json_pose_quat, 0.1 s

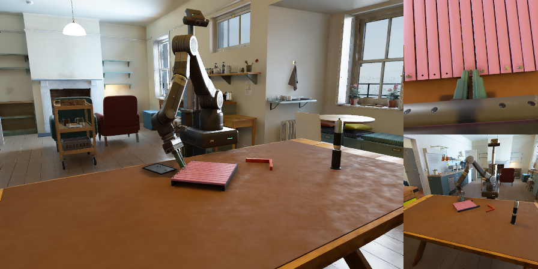R 382 -371 48, 36 27 -89, 67 -74 5, 6. Base. Camera 1463 -921 415, -84 51 -19, 52 85 -1
{"arm": {"position": [0.382, -0.371, 0.048], "rotation": [0.060, -0.906, -0.353, -0.225], "gripper": 0.006}, "base": [0.000, 0.000, 0.000]}

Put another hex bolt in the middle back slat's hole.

{"arm": {"rotation": [0.059, -0.906, -0.353, -0.226], "gripper": 0.000}}
